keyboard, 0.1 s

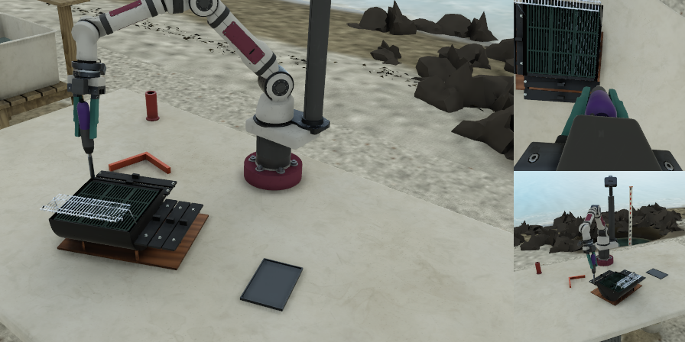R -412 614 1289, -7 96 -26, -97 -1 25, 29. Camera 839, 1 49 87, 100 -1 0

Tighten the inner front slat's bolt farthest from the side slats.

> x29
